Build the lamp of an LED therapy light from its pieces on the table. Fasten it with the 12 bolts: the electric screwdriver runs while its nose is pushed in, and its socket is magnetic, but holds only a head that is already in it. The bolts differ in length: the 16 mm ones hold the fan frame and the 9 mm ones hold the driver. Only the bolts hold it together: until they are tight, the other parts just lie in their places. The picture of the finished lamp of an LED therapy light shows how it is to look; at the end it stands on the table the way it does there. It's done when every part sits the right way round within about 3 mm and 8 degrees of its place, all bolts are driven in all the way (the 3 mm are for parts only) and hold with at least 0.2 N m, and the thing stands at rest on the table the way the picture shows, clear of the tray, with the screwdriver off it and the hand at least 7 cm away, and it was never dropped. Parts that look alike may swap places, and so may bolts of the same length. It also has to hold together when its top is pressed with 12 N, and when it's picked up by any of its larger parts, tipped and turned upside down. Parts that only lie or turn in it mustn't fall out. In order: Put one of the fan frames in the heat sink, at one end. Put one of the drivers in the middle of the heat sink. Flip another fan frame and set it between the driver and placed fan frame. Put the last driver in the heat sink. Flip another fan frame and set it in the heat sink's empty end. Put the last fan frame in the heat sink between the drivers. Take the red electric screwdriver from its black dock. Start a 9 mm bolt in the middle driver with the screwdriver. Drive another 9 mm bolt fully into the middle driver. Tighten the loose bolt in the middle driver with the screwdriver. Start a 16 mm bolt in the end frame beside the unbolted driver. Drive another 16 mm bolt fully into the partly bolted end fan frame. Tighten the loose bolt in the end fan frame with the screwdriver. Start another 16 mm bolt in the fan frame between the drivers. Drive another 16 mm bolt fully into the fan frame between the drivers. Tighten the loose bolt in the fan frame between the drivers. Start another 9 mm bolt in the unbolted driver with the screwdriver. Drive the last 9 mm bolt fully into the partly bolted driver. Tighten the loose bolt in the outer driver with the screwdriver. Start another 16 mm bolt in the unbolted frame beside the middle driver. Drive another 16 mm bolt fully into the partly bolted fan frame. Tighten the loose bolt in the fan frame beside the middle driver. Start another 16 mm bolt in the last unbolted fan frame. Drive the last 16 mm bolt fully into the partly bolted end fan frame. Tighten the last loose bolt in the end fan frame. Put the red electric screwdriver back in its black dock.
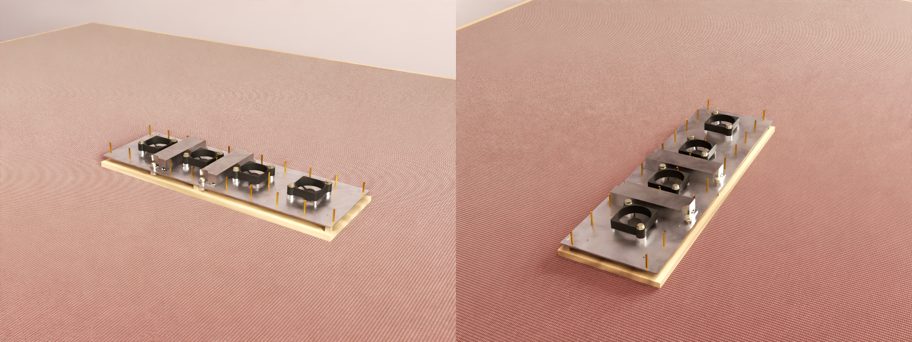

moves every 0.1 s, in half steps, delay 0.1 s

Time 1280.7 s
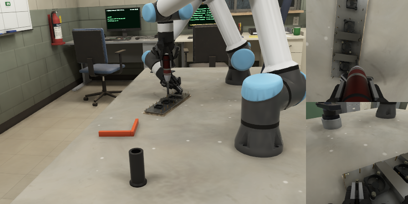C518 R528609629555549433422501437002 L512573619501600500407500536036

R502504500
R502506498
R504506500
hold
R504504500
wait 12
L502506498
L502502498
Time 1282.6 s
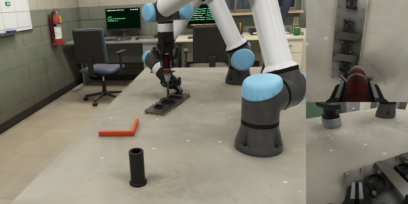C518 R528609629555549432422500437002 L512573619501600500407500536036

L502492498
L502480500
L502470500
L500466500
L504474496
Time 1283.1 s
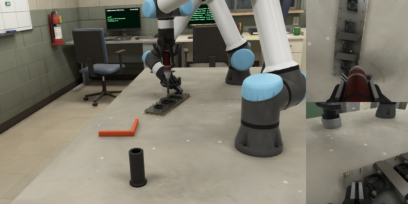C518 R528609629555549432422500437002 L513568619500600500407500536036

L510484492
L523492481
L539498469
L551498460
L553498458
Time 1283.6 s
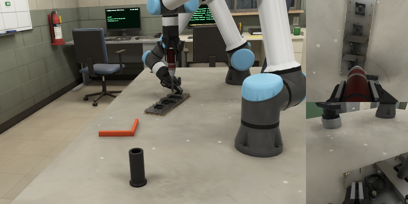C518 R528609629555549432422500437002 L519566613500600501407500536036

L549498463
L535498473
L520500485
L508504494
L502510500
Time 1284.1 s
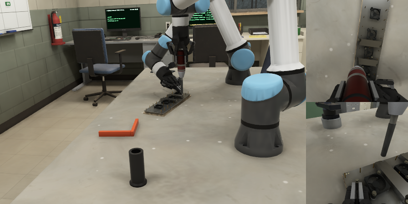C518 R528609629555549432422500437002 L529567606500600501407500536036

L498516500
L500518500
L500514500
L500508500
L500502500
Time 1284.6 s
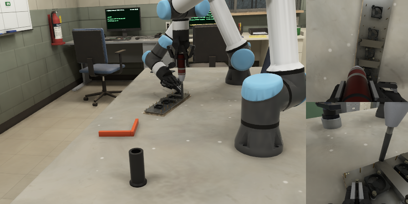C518 R528609629555549432422500437002 L529571606501600500407500536036

L500502500
L500508500
L500514500
L500514498
L500512498
